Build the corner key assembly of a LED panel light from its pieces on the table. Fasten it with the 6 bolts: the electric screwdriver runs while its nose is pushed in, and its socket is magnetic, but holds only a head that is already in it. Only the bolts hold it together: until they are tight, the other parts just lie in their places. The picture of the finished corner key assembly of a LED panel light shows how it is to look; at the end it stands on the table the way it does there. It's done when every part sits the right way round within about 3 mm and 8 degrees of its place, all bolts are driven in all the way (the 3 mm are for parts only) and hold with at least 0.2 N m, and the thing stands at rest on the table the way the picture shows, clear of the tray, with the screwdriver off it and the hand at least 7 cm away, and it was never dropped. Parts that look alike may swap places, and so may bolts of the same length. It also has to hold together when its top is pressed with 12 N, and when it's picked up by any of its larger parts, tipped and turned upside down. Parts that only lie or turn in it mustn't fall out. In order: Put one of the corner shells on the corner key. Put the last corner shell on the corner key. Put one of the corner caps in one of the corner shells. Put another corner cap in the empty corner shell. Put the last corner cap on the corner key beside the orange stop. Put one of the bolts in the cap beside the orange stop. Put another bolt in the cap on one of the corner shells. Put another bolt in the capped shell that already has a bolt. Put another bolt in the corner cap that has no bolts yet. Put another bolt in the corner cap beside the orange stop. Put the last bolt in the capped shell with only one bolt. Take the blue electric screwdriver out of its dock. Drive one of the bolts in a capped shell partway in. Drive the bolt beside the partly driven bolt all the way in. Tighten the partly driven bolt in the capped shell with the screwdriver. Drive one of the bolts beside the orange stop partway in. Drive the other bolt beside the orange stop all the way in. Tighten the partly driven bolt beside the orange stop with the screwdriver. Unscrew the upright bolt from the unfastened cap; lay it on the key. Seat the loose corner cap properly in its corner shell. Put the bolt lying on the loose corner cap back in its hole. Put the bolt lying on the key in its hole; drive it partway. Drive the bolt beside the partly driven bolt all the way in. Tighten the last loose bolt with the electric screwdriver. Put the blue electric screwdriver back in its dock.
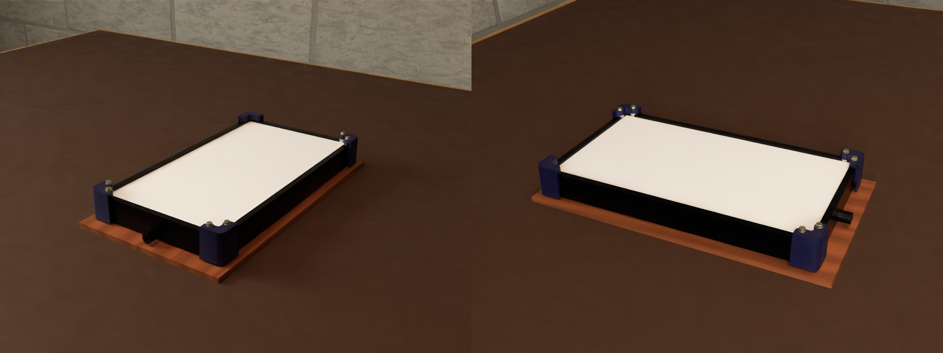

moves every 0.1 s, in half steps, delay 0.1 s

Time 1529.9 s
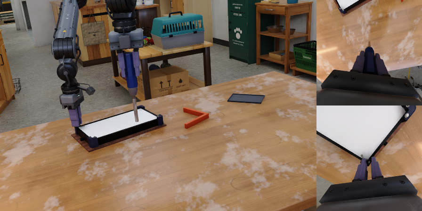C520 R408631582496600497477496403016e414512637 L474568517502600501600498497030e538469500

hold
hold
hold
hold
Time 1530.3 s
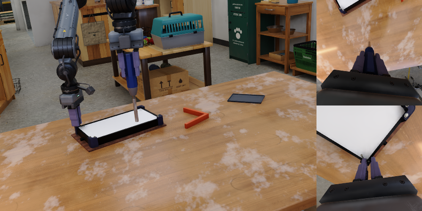C520 R408631582496600497477496403013e414512637 L474568517502600501600498497030e538469500

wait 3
R500498500500500500503
hold
hold
R500500500500500500496
hold
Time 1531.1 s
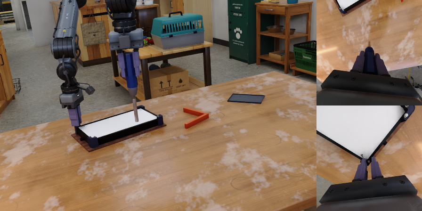C520 R408630582496600497477496403016e414512637 L474568517502600501600498497030e538469500

hold
R500500500500500500507
hold
hold
R500500500500514500500
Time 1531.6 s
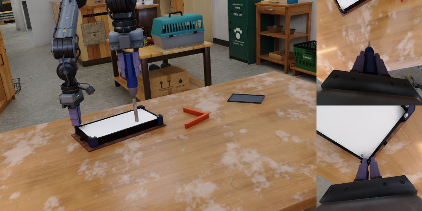C520 R408630582496600497477496403013e413512637 L474568517502600501600498497030e538469500

R499500499500538500500
R500500500500554500500
R501500499500480500500
R500500500500454500503
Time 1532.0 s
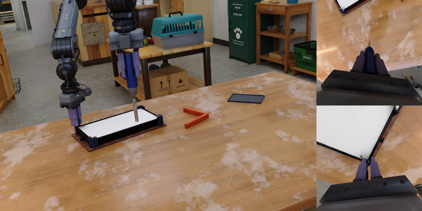C520 R409630582496600498456496410013e414512638 L474568517502600501600498497030e538469500

hold
hold
hold
R500500500500498500516
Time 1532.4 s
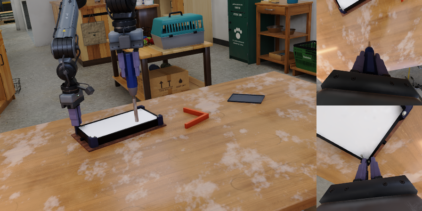C520 R408630582496600497473496404016e413512637 L474568517502600501600498497030e538469500

R500500500500496500500
R500500500500494500500
R501500499500492500500
R501500499500492500500
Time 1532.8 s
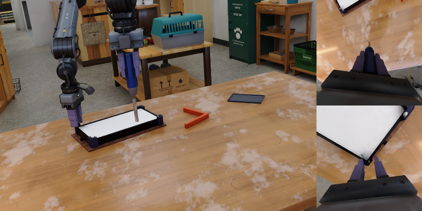C520 R408630582496600497476496403031e413512637 L474568517502600501600498497030e538469500

R500502500500492500500
R500502500500492500500
R499500499500492500500
R499498499500492500500
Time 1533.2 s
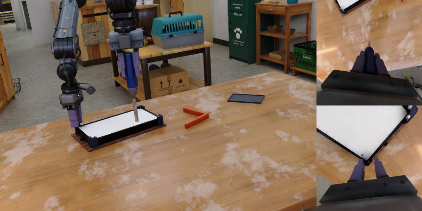C520 R408631582497600497483496402031e414511637 L474568517502600501600498497030e538469500

R500500500500494500500
hold
R501500499
hold
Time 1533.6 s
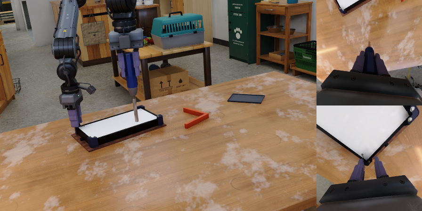C520 R408631582497600497486496401031e414511636 L474568517502600501600498497030e538469500

hold
hold
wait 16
R500500500500512500500
R500500500500536500500
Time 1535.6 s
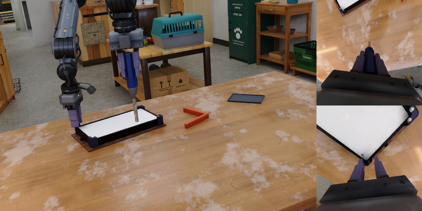C520 R408631582497600497482496402031e414511637 L474568517502600501600498497030e538469500

R499500501500552500500
R499500501500556500500
R500500500499556499500
R500500500499556499500
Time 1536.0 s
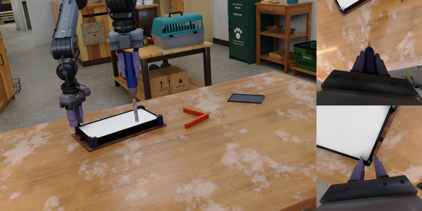C520 R409631582496600498444496417031e413514639 L474568517502600501600498497030e538469500

R499500499500556500500
R499500499500556500500
R501500499500554500500
R500500500500554500500
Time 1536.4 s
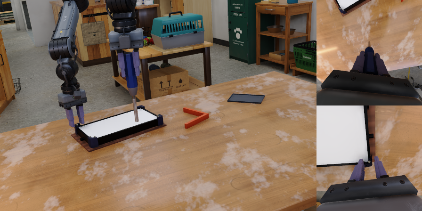C520 R410631582496600499415496448031e414517641 L474568517502600501600498497030e538469500

R501500499500556500500
R499500499500556500500
R500500500499556499500
R500500500499556499500
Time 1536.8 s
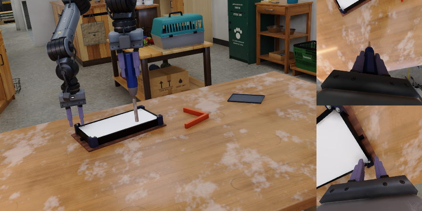C520 R410631581496600501401496489031e414520643 L474568517502600501600498497030e538469500

R500500500500554500500
R501500499500554500500
R500500500500556500500
R497500500500556500500
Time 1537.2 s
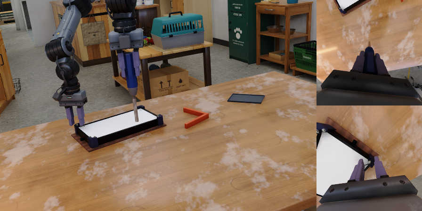C520 R410631580497600502405497531031e415523645 L474568517502600501600498497030e538469500

R500500500500556500500
R500500500500556500500
R500502500500554500500
R497500500500554500500
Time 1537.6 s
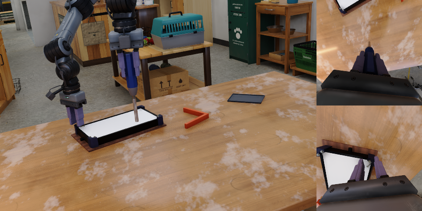C520 R410631580498600503427497568031e416526646 L474568517502600501600498497030e538469500

R499500499500556500500
R500500500499556499500
R500500500499556499500
R499500501500556500500
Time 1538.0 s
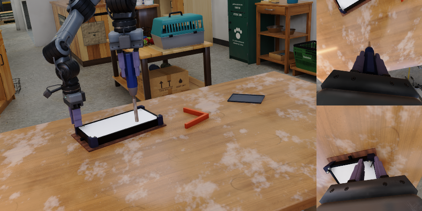C520 R410631579500600502462498593031e417528648 L474568517502600501600498497030e538469500

R501500499500554500500
R501500499500554500500
R500500500500556500500
R499500499500556500500
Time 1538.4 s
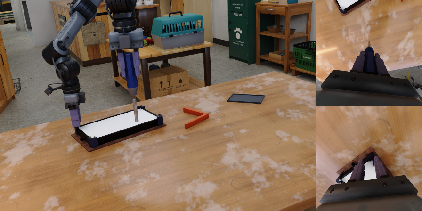C520 R409631579501600502498498600031e418530648 L474568517502600501600498497030e538469500

R499500499500542500500
R501500499500520500500
hold
hold
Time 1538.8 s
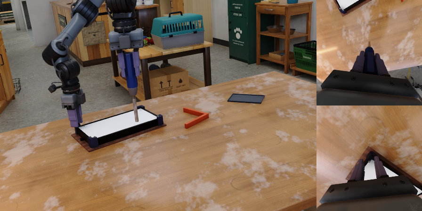C520 R409631579501600502524498597031e420532649 L474568517502600501600498497030e538469500

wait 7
R499500499500500500497
hold
hold
hold
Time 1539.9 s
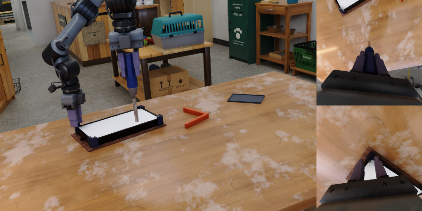C520 R409631579501600502523498597031e420532649 L474568517502600501600498497030e538469500

hold
R500500500500500500497
hold
R500500500500500500497
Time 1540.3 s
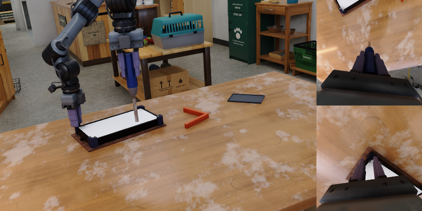C520 R409631579501600502523498597025e420532649 L474568517502600501600498497030e538469500

hold
R500500500500500500497
hold
R500500500500500500497
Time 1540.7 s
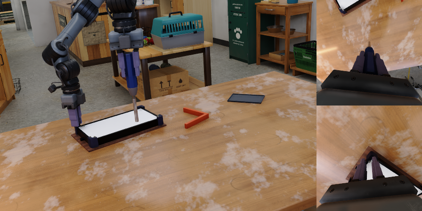C520 R409631579501600502523498597019e420532649 L474568517502600501600498497030e538469500

hold
R500500500500500500497
hold
R500500500500500500497
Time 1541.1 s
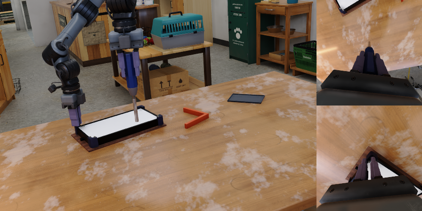C520 R409631579501600502523498597013e420532649 L474568517502600501600498497030e538469500

hold
R500500497500500500497
hold
R499498499500500500497
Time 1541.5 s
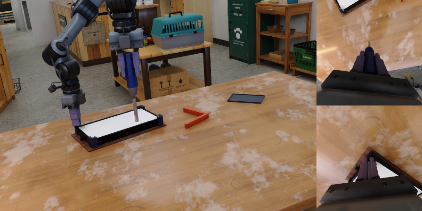C520 R409631579501600502523498597005e420532648 L474568517502600501600498497030e538469500

R500498500
hold
R500500500500500500507
hold
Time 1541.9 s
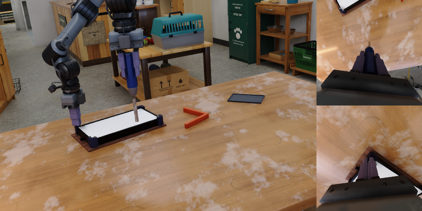C520 R409631579501600502523498597005e420532649 L474568517502600501600498497030e538469500

hold
hold
hold
hold
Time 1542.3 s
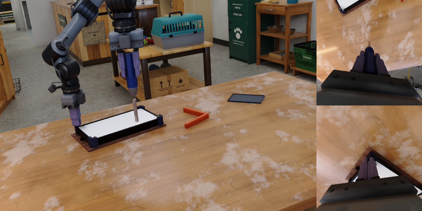C520 R409631579501600502523498597005e420532649 L474568517502600501600498497030e538469500

hold
hold
hold
hold
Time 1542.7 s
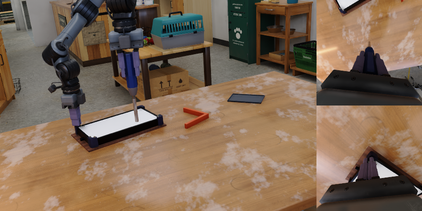C520 R409631579501600502523498597005e420532649 L474568517502600501600498497030e538469500

hold
hold
hold
hold
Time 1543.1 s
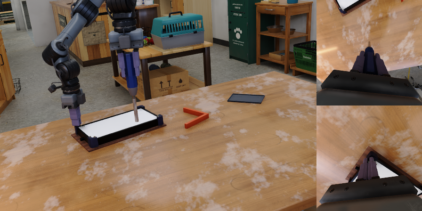C520 R409631579501600502523498597005e420532649 L474568517502600501600498497030e538469500

hold
hold
hold
hold
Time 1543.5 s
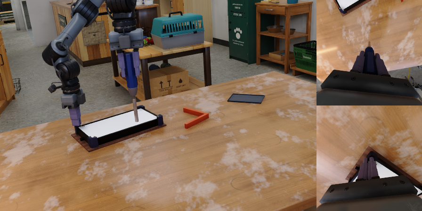C520 R409631579501600502523498597005e420532649 L474568517502600501600498497030e538469500

hold
hold
hold
hold
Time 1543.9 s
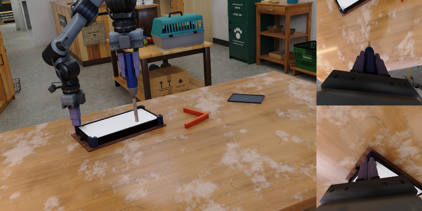C520 R409631579501600502523498597005e420532649 L474568517502600501600498497030e538469500

R500500497500482500500
R500500497500450500500
R500498497499430501500
R500498497499422501500
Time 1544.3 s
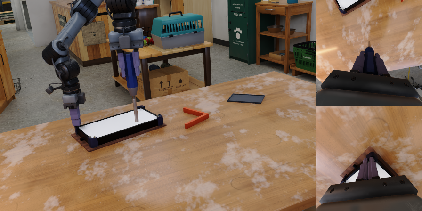C520 R409631579500600502491498600005e418530648 L474568517502600501600498497030e538469500

R499500499500422500500
R499500499500424500500
R500500500500422503500
R500498500500422503500
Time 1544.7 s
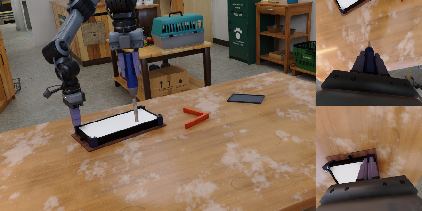C520 R410631579498600502436497577005e416526646 L474568517502600501600498497030e538469500

R499498499500422500500
R500500497500422500500
R500500497500422500500
R501500499500424500500
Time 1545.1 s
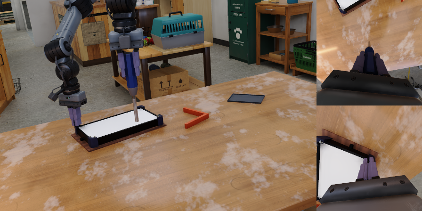C520 R410631580497600502406497535005e415524645 L474568517502600501600498497030e538469500

R501500499499424501500
R501500499499422501500
R501500499500422500500
R501500499501422501500
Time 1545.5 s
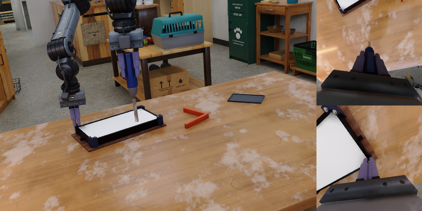C520 R410631581496600500405496469005e414519642 L474568517502600501600498497030e538469500

R501500499501422501500
R500500497500422500500
R500500500500422500500
R500500500500424500500
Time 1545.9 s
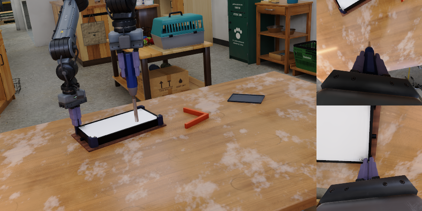C520 R409631582496600498439496421005e414514639 L474568517502600501600498497030e538469500

R500500500500424500500
R500500500500440500500
R500500500500472500500
hold
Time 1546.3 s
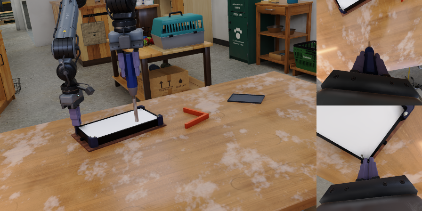C520 R408631582497600497477496403005e414511637 L474568517502600501600498497030e538469500

hold
hold
R500500500500500500508
hold
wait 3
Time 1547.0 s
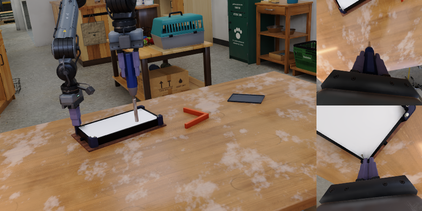C520 R408631582497600497477496403005e414511637 L474568517502600501600498497030e538469500

hold
hold
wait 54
R500500497500500500506
R501498499
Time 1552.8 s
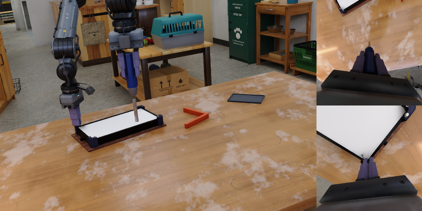C520 R408631582497600497477496403005e414511637 L474568517502600501600498497030e538469500

hold
R501496499
R500496497500500500500
R500496497
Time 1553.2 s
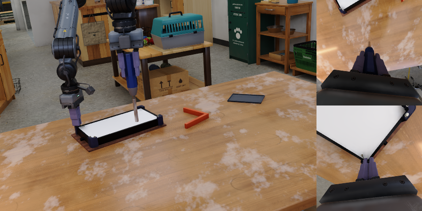C520 R408630582497600497477496403005e414511637 L474568517502600501600498497030e538469500

R500494500
hold
R499494499
R499494499
